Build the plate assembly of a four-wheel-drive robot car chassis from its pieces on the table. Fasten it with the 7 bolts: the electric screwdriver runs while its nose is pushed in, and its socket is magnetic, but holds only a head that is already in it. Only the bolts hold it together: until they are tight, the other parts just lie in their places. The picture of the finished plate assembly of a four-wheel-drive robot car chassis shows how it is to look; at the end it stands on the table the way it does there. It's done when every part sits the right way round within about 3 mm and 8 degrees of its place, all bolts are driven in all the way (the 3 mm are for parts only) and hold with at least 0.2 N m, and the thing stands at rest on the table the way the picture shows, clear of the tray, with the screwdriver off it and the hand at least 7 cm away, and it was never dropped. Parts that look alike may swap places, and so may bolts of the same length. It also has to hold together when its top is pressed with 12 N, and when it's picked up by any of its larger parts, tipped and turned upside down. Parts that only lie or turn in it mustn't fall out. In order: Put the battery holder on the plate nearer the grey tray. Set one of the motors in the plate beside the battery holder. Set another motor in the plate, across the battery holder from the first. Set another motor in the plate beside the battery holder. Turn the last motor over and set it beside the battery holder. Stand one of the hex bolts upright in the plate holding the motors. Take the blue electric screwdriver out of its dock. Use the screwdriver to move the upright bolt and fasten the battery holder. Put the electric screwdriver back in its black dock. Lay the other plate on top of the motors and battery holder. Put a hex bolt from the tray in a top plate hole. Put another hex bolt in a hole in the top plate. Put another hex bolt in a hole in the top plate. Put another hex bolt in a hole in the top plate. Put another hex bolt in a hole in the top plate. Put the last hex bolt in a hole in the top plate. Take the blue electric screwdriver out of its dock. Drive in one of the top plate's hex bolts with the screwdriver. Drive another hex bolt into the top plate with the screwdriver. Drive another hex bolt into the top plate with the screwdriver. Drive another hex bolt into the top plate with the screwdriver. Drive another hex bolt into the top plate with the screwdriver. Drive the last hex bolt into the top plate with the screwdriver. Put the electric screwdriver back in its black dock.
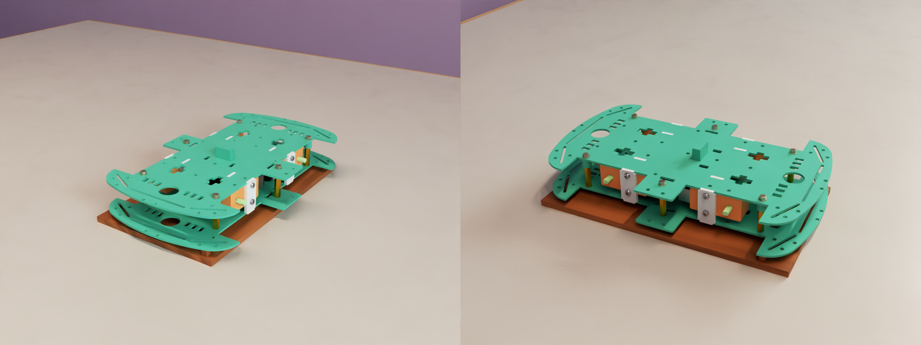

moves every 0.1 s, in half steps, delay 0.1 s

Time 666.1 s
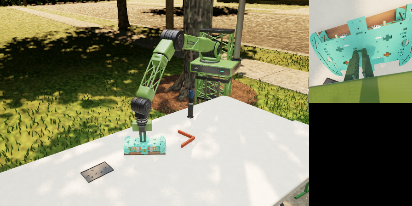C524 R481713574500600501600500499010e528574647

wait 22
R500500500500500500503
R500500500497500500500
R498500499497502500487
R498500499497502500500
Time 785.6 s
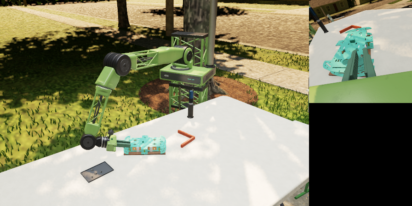C524 R467708564596524516517497402013e447599607

hold
hold
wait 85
R498500499
R496500499
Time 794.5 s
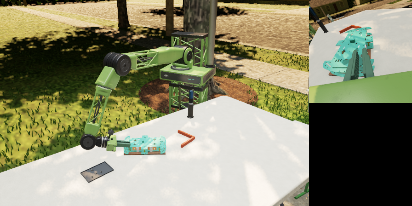C524 R467708564596524516517497402011e447599607

R491496498
R484492497499500502500
R478488491499502504503
R472484483502506510500
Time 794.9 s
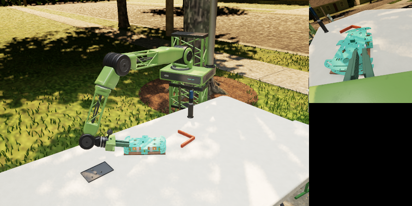C524 R464707563596525516517497402011e446598608

R468486472504510517505
R466488462504514525500
R466496454505516534504
R467502447507520541500
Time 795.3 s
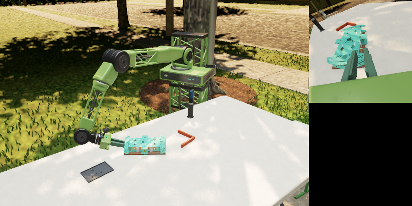C524 R457704556592539509509502400022e446590609

R465512443508522542503
R462518443508522542500
R461524444507522543500
R461526444506522545500
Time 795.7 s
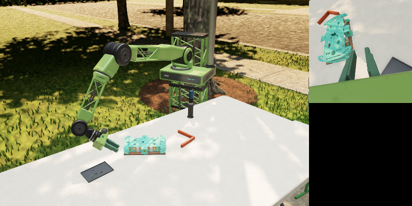C524 R448707544576565498491508401024e450582608

R461526444509522545500
R458528445509524545500
R458528445507522546505
R458526447509522545500
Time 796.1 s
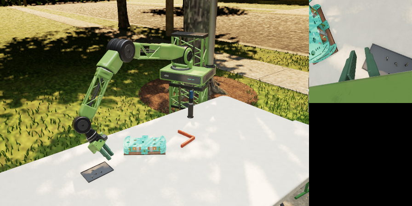C524 R439712532550586492471508405025e456578604

R461524450507520541496
R465520458505518537500
R472514468503514530500
R482510479503508521500
